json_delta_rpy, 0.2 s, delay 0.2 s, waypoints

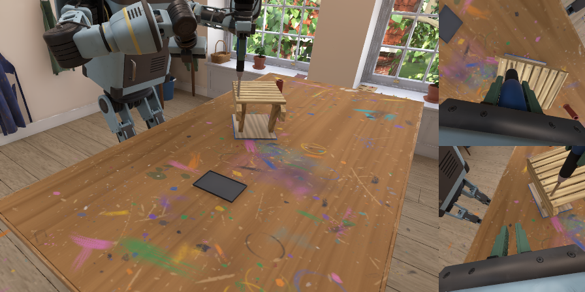R 446 -130 316, -31 54 -78, 87 50 0, 15. L 520 59 333, -1 -1 -100, -59 81 0, 36. Base. Camera 1076 -859 563, -50 71 -50, 81 58 2

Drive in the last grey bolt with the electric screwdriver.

{"right": {"position": {"x": -0.9, "y": 0.2, "z": -0.7}, "rotation": {"roll": 0.0, "pitch": 0.1, "yaw": 0.0}}, "left": {"position": {"x": -0.8, "y": -0.3, "z": 10.0}, "rotation": {"roll": -0.3, "pitch": -0.1, "yaw": -0.1}, "grip": 0.00}, "base": {"forward": 0.2, "left": 0.2, "turn_left": 0.0}}
